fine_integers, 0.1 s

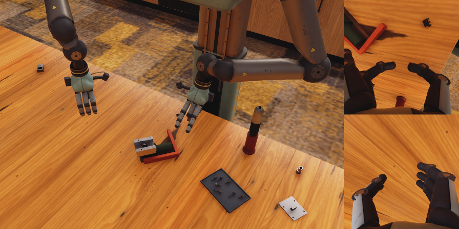R 456 -265 887, 1 0 -100, 66 75 1, 69, tips 0 -44 145, 23 42 147, 0 42 147, -23 42 147. L 244 77 824, 21 -6 -98, -98 -7 -20, 24, tips 0 22 128, 23 -102 129, 0 -20 131, -23 -103 129. Base. Camera 1035 489 1679, -61 -39 -69, -54 84 0
45634,-26539,88747,11058,29349,55,6896,0,-4425,14496,2303,4221,14661,0,4241,14662,-2303,4207,14665,24352,7711,82375,-22100,20720,-2927,2355,0,2161,12844,2303,-10220,12944,0,-1965,13069,-2303,-10276,12891,0,0,0

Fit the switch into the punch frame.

45613,-26582,88743,11059,29350,21,6960,0,-4521,14478,2303,4307,14660,0,4305,14663,-2303,4226,14667,22740,3992,81335,-24627,17974,-2170,2354,0,2173,12862,2303,-10248,12918,0,-1975,13061,-2303,-10324,12925,-1,-2,2
